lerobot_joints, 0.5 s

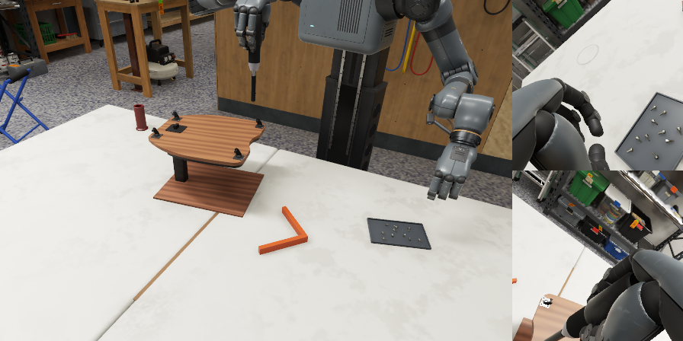R joints 65 48 -50 132 49 -99 75, 500 -16 1195, 6 0 -100, 99 15 6, 19, tips 17 26 123, 25 63 124, 6 60 124, -14 43 57. L joints -34 27 17 126 32 -59 4, 365 461 889, 0 -1 -100, -99 -15 0, 0, tips 17 -34 107, 25 -58 109, 6 -44 75, -13 -40 67. Torso joints 743. Base. Camera 1202 561 1406, -66 -53 -54, -63 77 2
{"right_j1.pos": 65.3, "right_j2.pos": 48.0, "right_j3.pos": -50.0, "right_j4.pos": 132.3, "right_j5.pos": 49.1, "right_j6.pos": -99.4, "right_j7.pos": 75.2, "right_grip.pos": 20, "right_thumb_x.pos": 16.7, "right_thumb_y.pos": 26.4, "right_thumb_z.pos": 123.1, "right_index_x.pos": 25.0, "right_index_y.pos": 63.4, "right_index_z.pos": 124.4, "right_middle_x.pos": 5.6, "right_middle_y.pos": 60.4, "right_middle_z.pos": 124.2, "right_ring_x.pos": -13.6, "right_ring_y.pos": 43.0, "right_ring_z.pos": 56.9, "left_j1.pos": -33.7, "left_j2.pos": 27.1, "left_j3.pos": 16.5, "left_j4.pos": 125.7, "left_j5.pos": 32.5, "left_j6.pos": -59.5, "left_j7.pos": 3.9, "left_grip.pos": 0, "left_thumb_x.pos": 17.4, "left_thumb_y.pos": -34.2, "left_thumb_z.pos": 107.3, "left_index_x.pos": 25.0, "left_index_y.pos": -58.5, "left_index_z.pos": 108.7, "left_middle_x.pos": 5.6, "left_middle_y.pos": -43.7, "left_middle_z.pos": 74.8, "left_ring_x.pos": -13.1, "left_ring_y.pos": -40.4, "left_ring_z.pos": 66.9, "t1.pos": 743.1, "forward.pos": 0.0, "left.pos": 0.0, "turn_left.pos": 0.0}

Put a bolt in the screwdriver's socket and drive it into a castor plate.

{"right_j1.pos": 67.2, "right_j2.pos": 34.7, "right_j3.pos": -63.2, "right_j4.pos": 124.9, "right_j5.pos": 38.5, "right_j6.pos": -94.9, "right_j7.pos": 78.8, "right_grip.pos": 4, "right_thumb_x.pos": 21.8, "right_thumb_y.pos": 62.2, "right_thumb_z.pos": 108.0, "right_index_x.pos": 23.0, "right_index_y.pos": 40.6, "right_index_z.pos": 114.5, "right_middle_x.pos": 5.6, "right_middle_y.pos": 46.8, "right_middle_z.pos": 118.1, "right_ring_x.pos": -13.5, "right_ring_y.pos": 43.0, "right_ring_z.pos": 56.9, "left_j1.pos": -33.2, "left_j2.pos": 26.2, "left_j3.pos": 16.7, "left_j4.pos": 125.7, "left_j5.pos": 31.5, "left_j6.pos": -60.4, "left_j7.pos": 4.0, "left_grip.pos": 1, "left_thumb_x.pos": 17.5, "left_thumb_y.pos": -34.0, "left_thumb_z.pos": 107.3, "left_index_x.pos": 25.3, "left_index_y.pos": -58.5, "left_index_z.pos": 108.5, "left_middle_x.pos": 5.6, "left_middle_y.pos": -43.7, "left_middle_z.pos": 74.9, "left_ring_x.pos": -13.2, "left_ring_y.pos": -40.4, "left_ring_z.pos": 67.0, "t1.pos": 741.5, "forward.pos": 0.0, "left.pos": 0.0, "turn_left.pos": 0.0}
